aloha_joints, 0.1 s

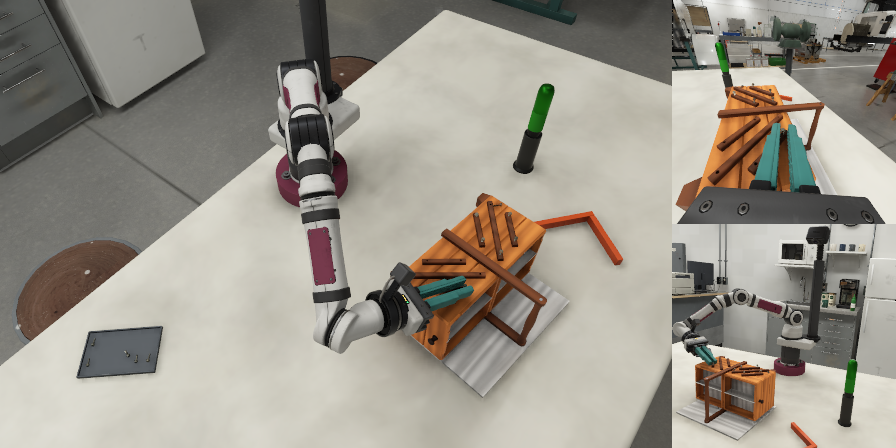R joints 43 65 60 24 117 13, 476 -144 171, 35 88 -32, 92 -38 -3, 10. Camera 645 -603 921, -44 45 -78, 77 64 -6
[0.742, 1.139, 1.054, 0.423, 2.035, 0.222, 0.13]

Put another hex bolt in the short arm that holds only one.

[0.742, 1.130, 1.057, 0.421, 2.039, 0.226, 0.13]
